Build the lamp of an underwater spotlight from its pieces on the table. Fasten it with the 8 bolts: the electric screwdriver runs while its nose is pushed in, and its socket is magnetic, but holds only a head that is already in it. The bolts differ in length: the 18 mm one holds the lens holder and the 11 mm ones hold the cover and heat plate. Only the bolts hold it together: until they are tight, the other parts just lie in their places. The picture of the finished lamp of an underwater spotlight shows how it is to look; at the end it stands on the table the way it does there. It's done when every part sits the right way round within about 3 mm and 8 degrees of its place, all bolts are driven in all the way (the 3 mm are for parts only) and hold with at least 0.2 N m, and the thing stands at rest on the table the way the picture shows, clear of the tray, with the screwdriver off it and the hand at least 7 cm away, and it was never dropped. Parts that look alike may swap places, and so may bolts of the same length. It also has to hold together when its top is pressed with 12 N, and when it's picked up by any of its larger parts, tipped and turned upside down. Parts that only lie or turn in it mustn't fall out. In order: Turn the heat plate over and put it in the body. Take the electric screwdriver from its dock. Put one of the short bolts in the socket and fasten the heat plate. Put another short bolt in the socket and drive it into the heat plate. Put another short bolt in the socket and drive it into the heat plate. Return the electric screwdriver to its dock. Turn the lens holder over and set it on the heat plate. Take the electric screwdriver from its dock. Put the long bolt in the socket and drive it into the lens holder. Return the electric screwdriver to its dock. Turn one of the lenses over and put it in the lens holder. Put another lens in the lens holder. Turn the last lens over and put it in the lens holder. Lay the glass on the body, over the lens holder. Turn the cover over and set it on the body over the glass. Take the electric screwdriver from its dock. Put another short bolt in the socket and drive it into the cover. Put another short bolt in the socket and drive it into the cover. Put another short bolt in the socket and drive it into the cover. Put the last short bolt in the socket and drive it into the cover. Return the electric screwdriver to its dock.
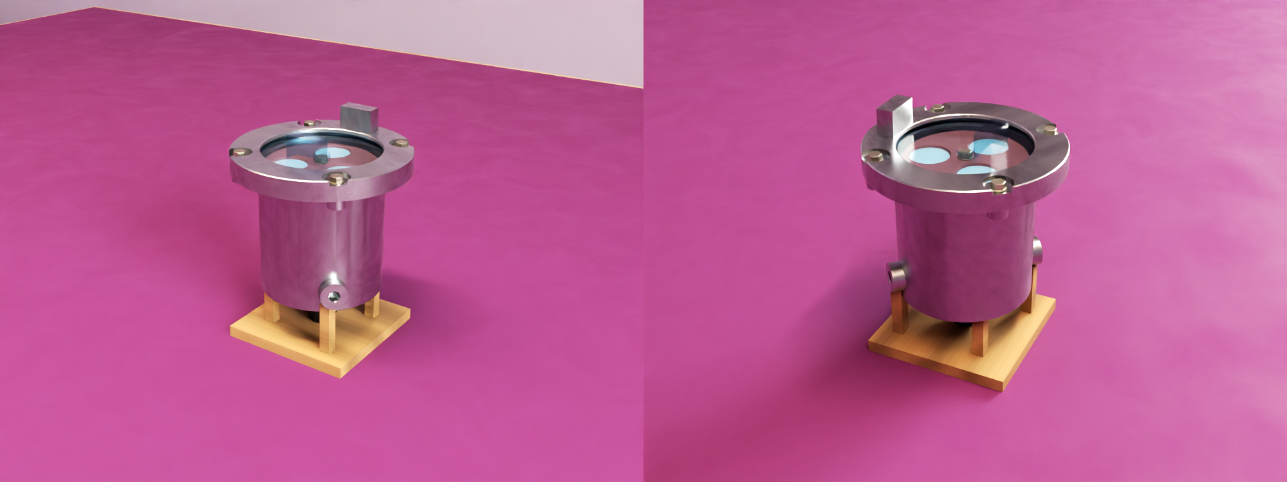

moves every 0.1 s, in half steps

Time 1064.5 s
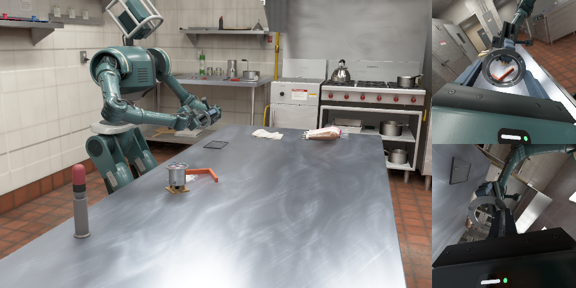C513 R478586755531500595438424520007e401567661 L482592753469499405427564523090e461588870

hold
hold
hold
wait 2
L501500507
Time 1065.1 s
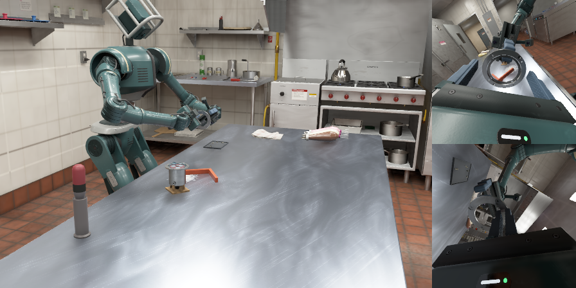C513 R478586755531501595439424521007e401567660 L482592753469499405427564523106e461588870

L508500523
R497500492 L514498545503500499500
R492500477 L519498566512500496500
R488502454497500507500 L519494581528500494500
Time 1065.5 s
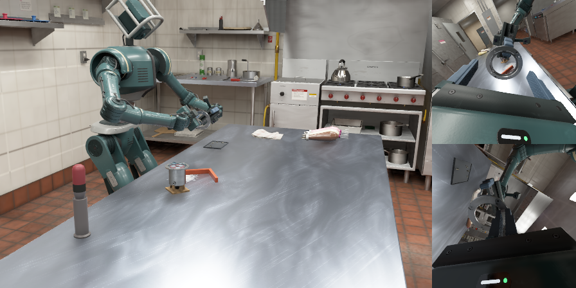C513 R477586753531501595439424521007e399566660 L485591762469503405427564526106e460584876

R490506429488502523500 L516492584549500490500
R493510409479504537500 L513490585564500487500
R496510397473506545500 L513492587569498484500
R497512393471508551500 L515492592569496484500
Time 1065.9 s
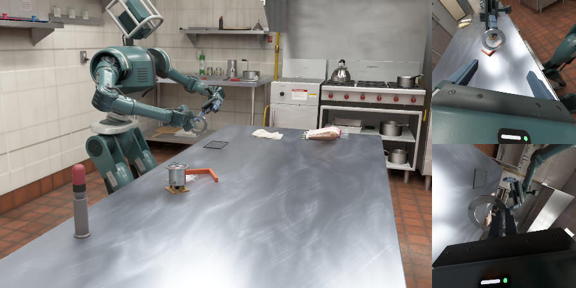C513 R475588738531517593455416530007e393553653 L487590777471538412432556547106e464562891

R497514395470512553500 L514492594569496484500
R497516395471516551500 L516490595569496483500
R497516393470518548500e490446492 L516486590569494483500
R500516392470520548500 L516484590568492482500
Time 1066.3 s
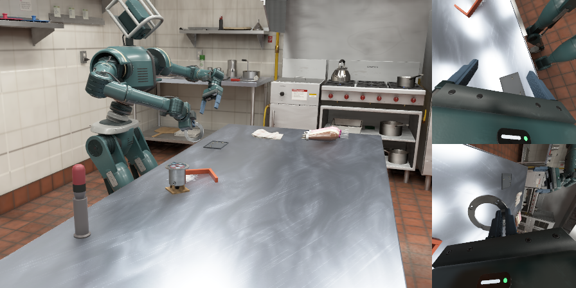C513 R474591713528550582495416553007e390540651 L490588799482582446436532570106e465548895

R499516390468524548500 L516484595568492482500
R496518391467526545500 L515482592562494484500
R496516391466528542500 L513480576553496485500
R496512393465532540500 L509484558541498488500
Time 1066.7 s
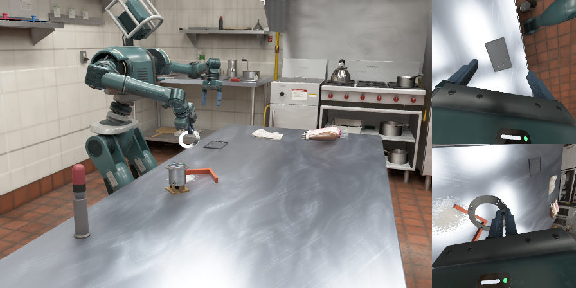C513 R474594692522572565528431567007e390533650 L493585816494598482434510575106e468544894

R494510390465534538500 L505490536526498493500
R494510390465534533500e516474502 L501496520514500497500
R494512390463536533500 L501498507507500499500
R496510391461538527500
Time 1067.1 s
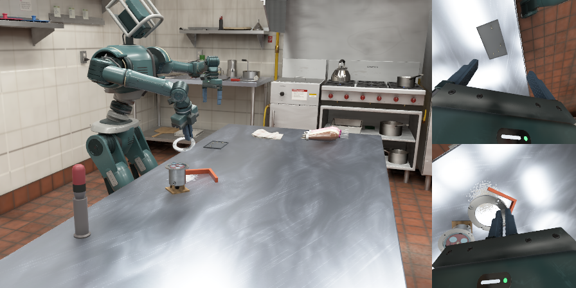C513 R472596666512592537563464569007e393528651 L494582823500600499434500575106e469542893

R497512389459540527500
R498508392461538523500
R495510399462536519500e531484508 L500500500
R496518419469530513500
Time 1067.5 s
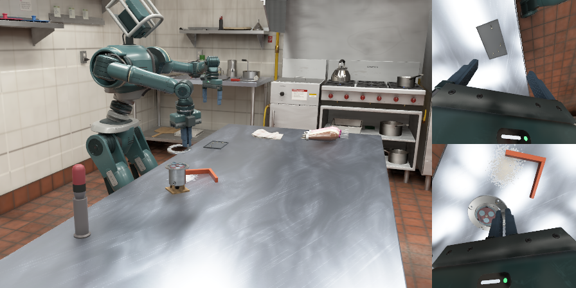C513 R471598646504599512582490556007e398525652 L494583823500600500434500575106e470543893

R498532452480516507500
R500540478492506503500
R500536494
R499524497
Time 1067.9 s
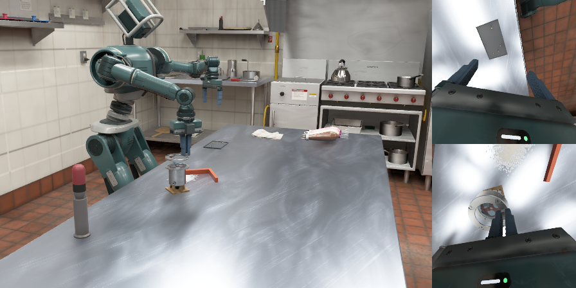C513 R470604637499600500589501546007e401527653 L494583823500600500434500575106e470543893

R497512501
hold
hold
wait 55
R502502501
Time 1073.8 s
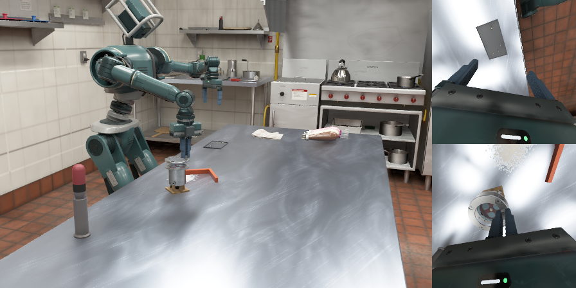C513 R470607637500600500588501547007e401528653 L494583823500600500434500575106e470543893

R502506501500498500500
R501510503
R499510502500498500500
R499510502
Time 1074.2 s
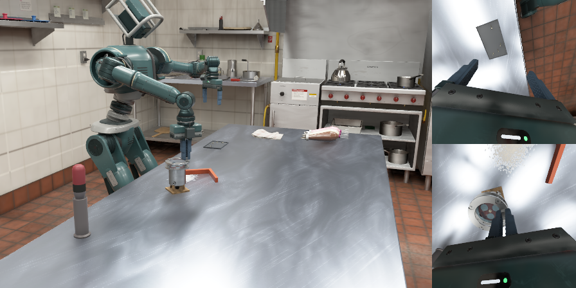C513 R470609637500600500588500548007e402528653 L494583823500600500434500575106e470543893

R499510502500498500500
R499508502
R499508502
R499506502
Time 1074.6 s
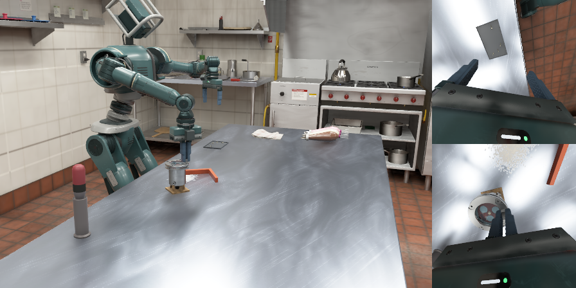C513 R470611637500600500587500549007e402529653 L494583823500600500434500575106e470543893

R500506500
R500504500
R500504500
hold
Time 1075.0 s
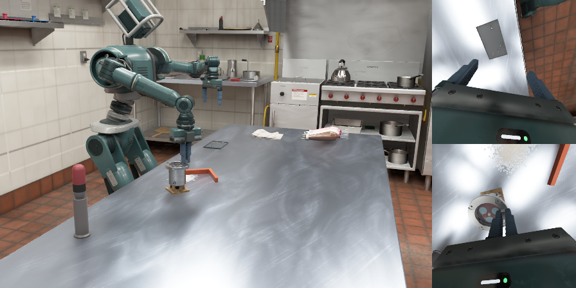C513 R470612638500600500587500549007e402530653 L494583823500600500434500575106e470543893

R500502500
R500504500
R499504502
R499506502
R500500500
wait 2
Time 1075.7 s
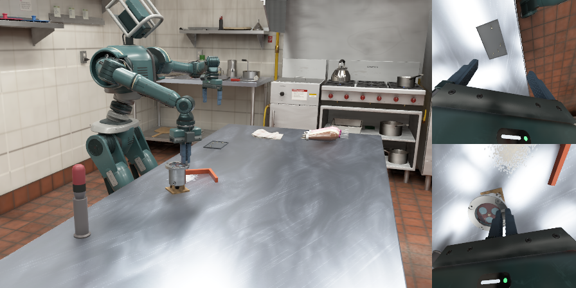C513 R470612637500600500587500549007e402530653 L494583823500600500434500575106e470543893

hold
hold
hold
hold
hold
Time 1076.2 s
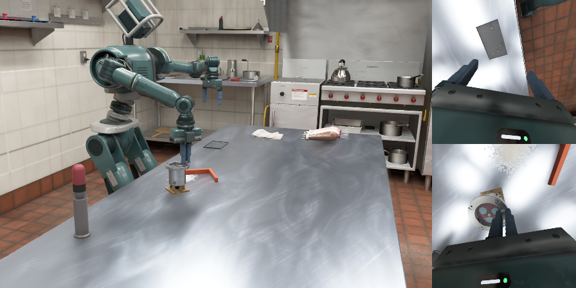C513 R470612637500600500587500549007e402530653 L494583823500600500434500575106e470543893

hold
hold
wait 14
R499500502500500500515
R499500502500500500513
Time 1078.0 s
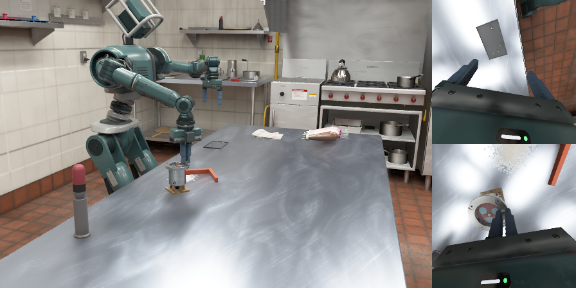C513 R470612638500600500587500549011e402530653 L494583823500600500434500575106e470543893

R500500500
hold
hold
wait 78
R500490500
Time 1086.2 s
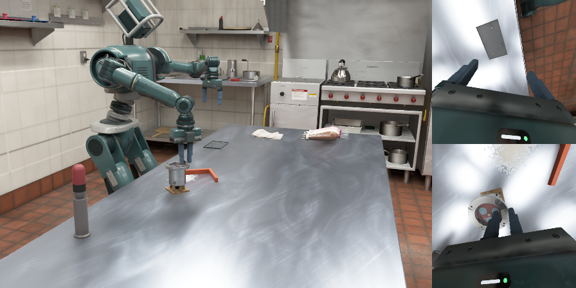C513 R470612638500600500587500549020e402530653 L494583823500600500434500575106e470543893

R500474500500500500503
R493456495500508500500
R486442488500522500511
R465438473500548500500
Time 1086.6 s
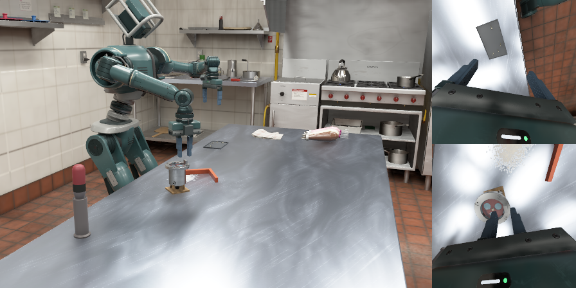C513 R469604636500600500591500542032e399527652 L494583823500600500434500575106e470543893

R444448458500574500510
R428456448500592500500
R425460446502596501510
R425460446502596501500
